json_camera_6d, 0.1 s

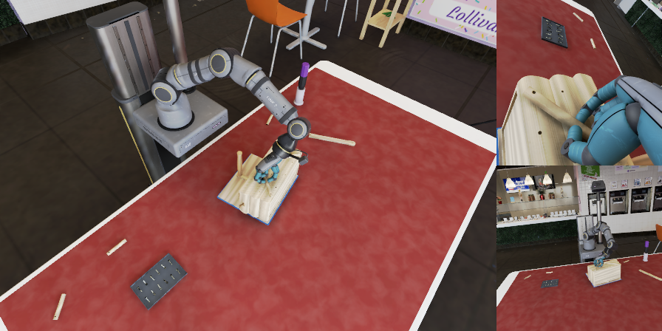R 61 57 977, 4 77 64, -98 17 -15, 0, tips 15 31 89, 15 49 91, 6 38 53. Base. Camera 946, 1 -61 -79
{"arm": {"position": [0.061, 0.057, 0.977], "rotation": [0.217, 0.616, -0.757, -0.976, 0.165, -0.145], "gripper": 0.000, "thumb": [0.015, 0.031, 0.089], "index": [0.015, 0.049, 0.091], "middle": [0.006, 0.038, 0.053]}, "base": [0.000, 0.000, 0.000]}

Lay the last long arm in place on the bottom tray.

{"arm": {"position": [0.059, 0.060, 0.978], "rotation": [0.218, 0.618, -0.756, -0.975, 0.165, -0.146], "gripper": 0.000, "thumb": [0.015, 0.035, 0.087], "index": [0.016, 0.045, 0.089], "middle": [0.006, 0.038, 0.054]}, "base": [0.000, 0.000, 0.000]}
